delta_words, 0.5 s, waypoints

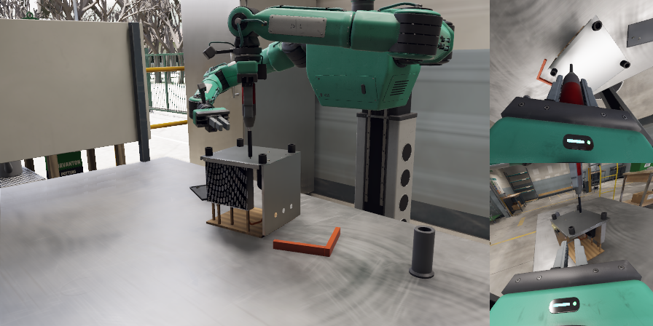R -72 209 1341, 44 19 -88, -89 0 -45, 14. L 6 133 1079, 0 100 0, 4 0 100, 34. Camera 438, -1 24 97, 100 3 0

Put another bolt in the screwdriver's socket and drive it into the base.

R right 0 L down 5 tipaway 0 close 10
